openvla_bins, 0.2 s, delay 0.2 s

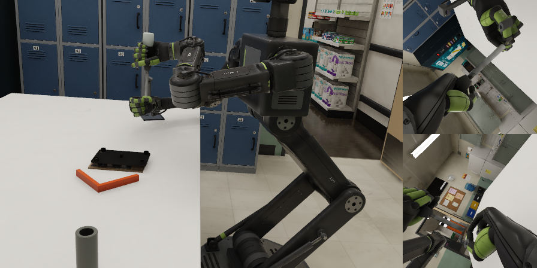R -195 -119 1412, 50 3 -87, -87 10 -49, 0, tips 18 40 106, 19 53 108, 7 45 64, -10 42 58, -22 41 52. L -239 -254 1335, -81 18 -55, 57 11 -81, 0, tips 35 -63 103, 20 -37 69, 6 -36 70, -9 -30 67, -21 -29 66. Base. Camera 507, 7 -95 -31

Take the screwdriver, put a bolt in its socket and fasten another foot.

128 128 128 128 128 128 0 128 128 128 128 128 128 128 128 128 128 128 128 128 128 128 128 130 128 128 128 128 0 128 128 128 128 128 128 128 128 128 128 128 128 128 128 128 128 128 128
